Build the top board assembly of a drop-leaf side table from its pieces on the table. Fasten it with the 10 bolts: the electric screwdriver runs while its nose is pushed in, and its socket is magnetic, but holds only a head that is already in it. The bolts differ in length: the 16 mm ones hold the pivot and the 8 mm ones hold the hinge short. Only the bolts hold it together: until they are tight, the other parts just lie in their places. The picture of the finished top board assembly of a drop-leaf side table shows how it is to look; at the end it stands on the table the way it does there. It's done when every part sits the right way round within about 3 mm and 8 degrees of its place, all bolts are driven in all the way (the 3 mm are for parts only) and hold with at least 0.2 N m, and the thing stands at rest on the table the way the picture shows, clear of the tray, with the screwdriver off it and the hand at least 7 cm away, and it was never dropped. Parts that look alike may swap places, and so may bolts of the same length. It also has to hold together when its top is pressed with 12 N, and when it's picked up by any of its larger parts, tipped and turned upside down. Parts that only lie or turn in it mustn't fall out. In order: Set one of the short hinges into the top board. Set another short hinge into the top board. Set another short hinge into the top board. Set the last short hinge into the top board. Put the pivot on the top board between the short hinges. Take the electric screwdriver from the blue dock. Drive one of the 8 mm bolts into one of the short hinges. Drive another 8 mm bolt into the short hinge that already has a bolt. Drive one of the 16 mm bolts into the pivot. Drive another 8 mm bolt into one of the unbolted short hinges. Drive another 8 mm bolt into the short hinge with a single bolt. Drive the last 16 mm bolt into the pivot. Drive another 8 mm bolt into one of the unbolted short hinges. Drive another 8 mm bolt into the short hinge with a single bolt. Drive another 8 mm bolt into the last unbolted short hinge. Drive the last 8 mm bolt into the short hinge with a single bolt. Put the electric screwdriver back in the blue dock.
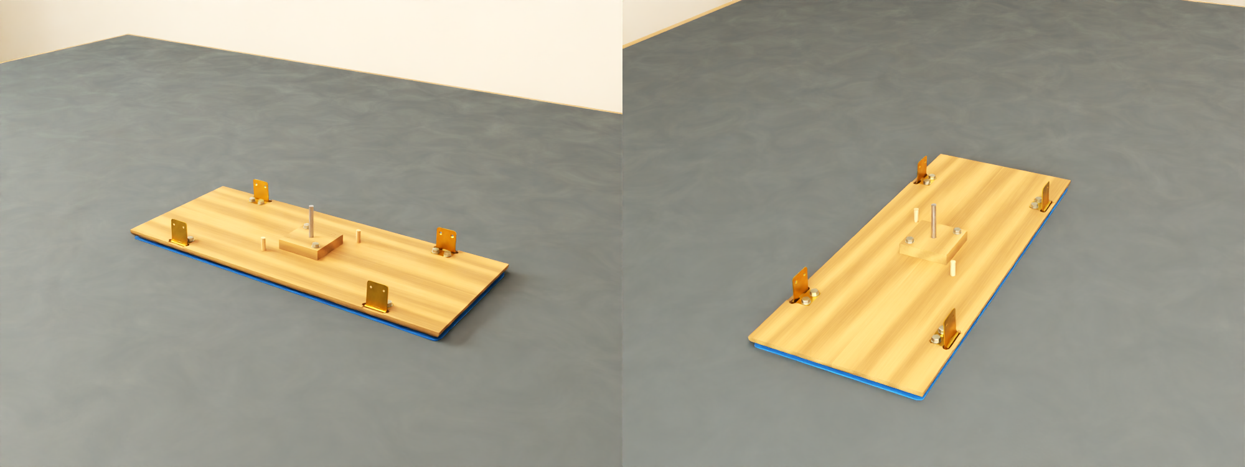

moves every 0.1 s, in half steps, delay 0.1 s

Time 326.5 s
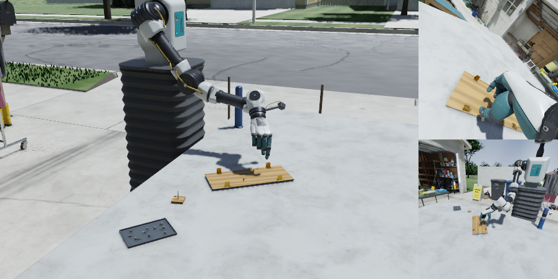C521 R550655611501599487509487401025t514519624i515574625m506543574r490541566l479539559e476600680

B500449499
B500447499
B500448500
B499451500
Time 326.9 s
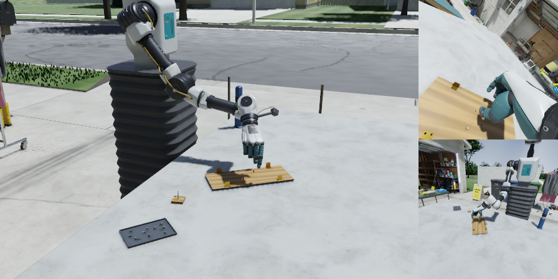C521 R540655590501599487509487401025t514519624i515574625m506543574r490541566l479539559e466600660

B499455499
B499461499
B500468499
B500477500
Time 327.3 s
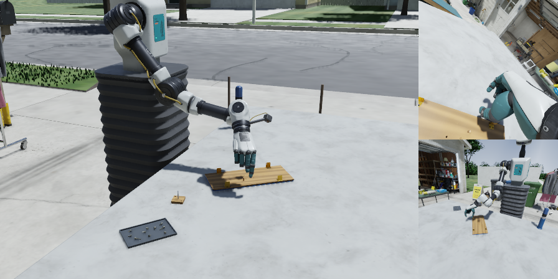C521 R531655574502599487509487401025t514519624i515574625m506543574r490541566l479539559e459600645

B500487500
hold
hold
hold
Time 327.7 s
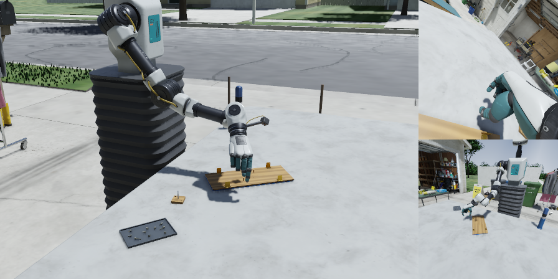C521 R530655570502599487509487401025t514519624i515574625m506543574r490541566l479539559e458600642

hold
hold
hold
hold
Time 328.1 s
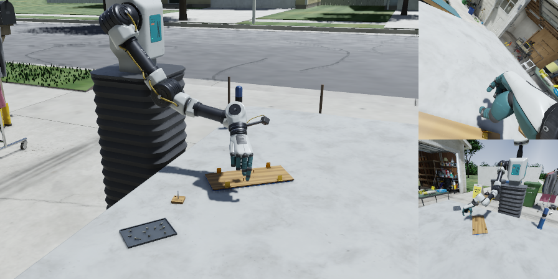C521 R529655570501599487509487401025t514519624i515574625m506543574r490541566l479539559e457600642

hold
hold
hold
hold
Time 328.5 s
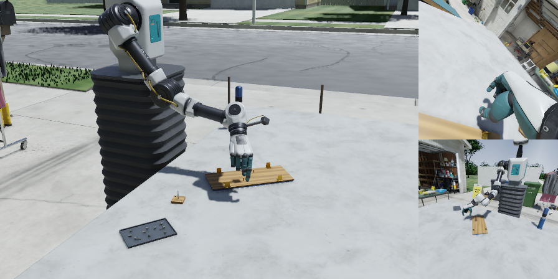C521 R530655570501599487509487401025t514519624i515574625m506543574r490541566l479539559e457600642

hold
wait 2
R492496502t500492500i500508500
R478496499502500500500
R456498494
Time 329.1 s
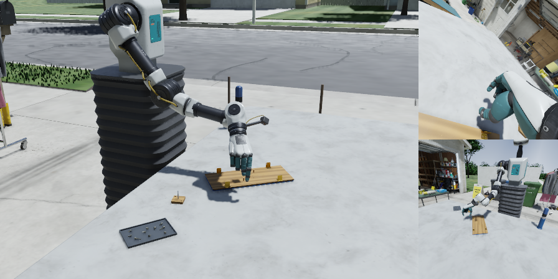C521 R528655570501599488509488401033t514514624i515580625m506543574r490541566l479539559e456601642

R430500491504500500500
R412502491506500500500
R404500489506500500500
R402498488506500502500t501500500
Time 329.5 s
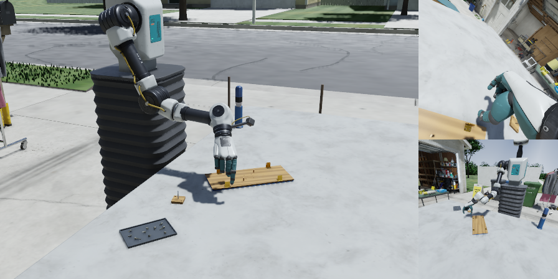C521 R511656567502600491509491401037t514511624i515582625m506543574r490541566l479539559e441609642

R400500488506500502500
R400500488508500500500
R398500488508500500500
R402500488506500502500
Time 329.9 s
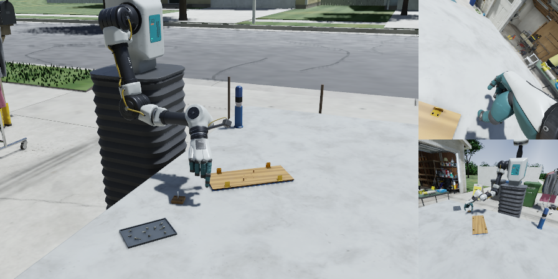C521 R490656564501600496509496400037t515511624i515582625m506543574r490541566l479539559e421613639

R410500489506500502500
R422500489
R444498492504500500500
R464496497
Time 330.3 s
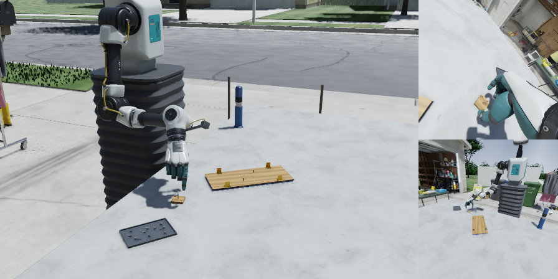C521 R474657562501600500509500400037t515511624i515582625m506543574r490541566l479539559e404612634

R486496499
hold
hold
hold
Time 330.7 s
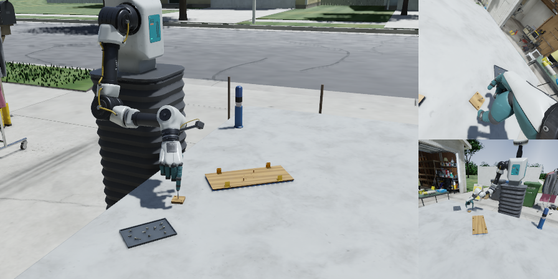C521 R472657562501600500509500400037t515511624i515582625m506543574r490541566l479539559e402611633

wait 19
Rt500499501i500502501
Rt500493501i500509501
Rt500485501i500516500
Rt500480499i500519498
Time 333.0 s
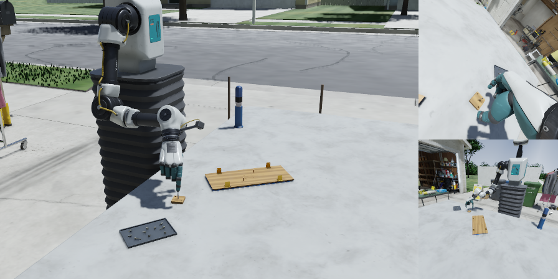C521 R472657562501600500509500400049t515504625i515592626m506543574r490541566l479539559e402611633

Rt500484497i500514497
Rt500492498
hold
Rt500499500
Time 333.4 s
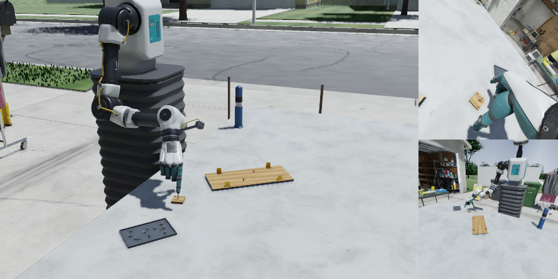C521 R472657562501600500509500400071t515488623i515606623m506543574r490541566l479539559e402611633

hold
Rt500502501i500496502
Rt500512501i500482498
hold
Rt500511500i500487493
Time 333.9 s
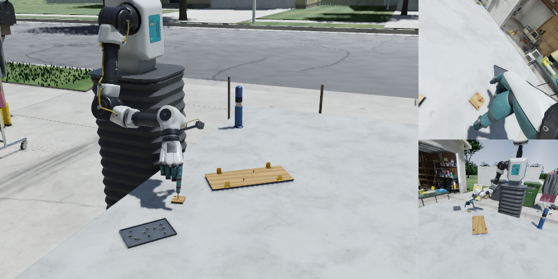C521 R472657562501600500509500400057t515496625i515592624m506543574r490541566l479539559e402611633

Rt500509495i501489485
Rt500512488i500496492
Rt501512483i501497492
Rt501510492i501497497
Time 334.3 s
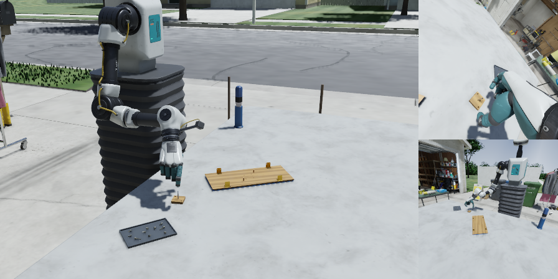C521 R472657562501600500509500400036t516511616i515581612m506543574r490541566l479539559e402611633

Rt500510502i502487493m500500497r500500497l500500498
Rt501516502i503482492l501500497
Rt499494499i500503500m500500499r500499500l501500500
Rt499493493i498510503m500500502r500500502l500500502
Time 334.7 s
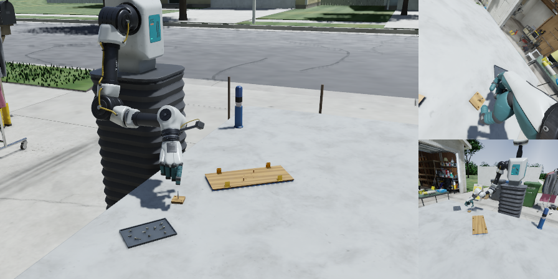C521 R472657562501600500509500400014t517526613i518565603m506543572r490541564l479539557e402611633

Rr500500502l500500502
hold
hold
hold
hold
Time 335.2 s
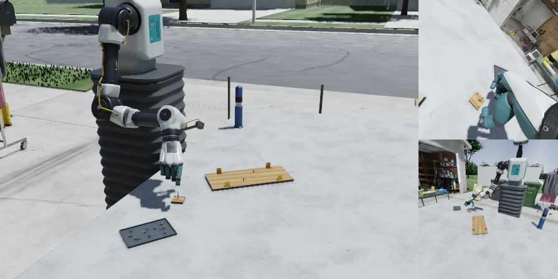C521 R472657562501600500509500400030t515516607i516578607m506544574r490540566l479539559e402611633

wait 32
R500498502500494500500
R498500500500486500500
R498502500500478500500
R500504500500470500500
R502504500500466500500
